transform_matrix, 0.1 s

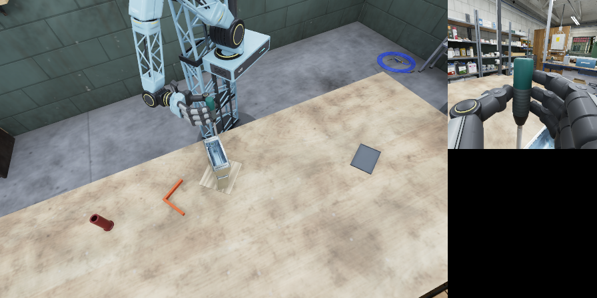R 300 -429 365, 98 19 6, 19 -98 0, 25, tips 0 -26 175, 30 23 178, 0 23 178, -30 22 178. Base. Camera 770 -830 970, -42 39 -82, 78 62 -10
matrix: -0.063 0.194 0.979 0.300 -0.012 -0.981 0.194 -0.429 0.998 0.001 0.064 0.365; gripper: 0.025; thumb: 0.000 -0.026 0.175; index: 0.030 0.023 0.178; middle: 0.000 0.023 0.178; ring: -0.030 0.022 0.178
base: 0.000 0.000 0.000

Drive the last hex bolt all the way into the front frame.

matrix: -0.062 0.194 0.979 0.300 -0.012 -0.981 0.194 -0.429 0.998 0.001 0.063 0.362; gripper: 0.010; thumb: 0.000 -0.004 0.166; index: 0.030 0.010 0.173; middle: 0.000 0.011 0.174; ring: -0.030 0.009 0.173
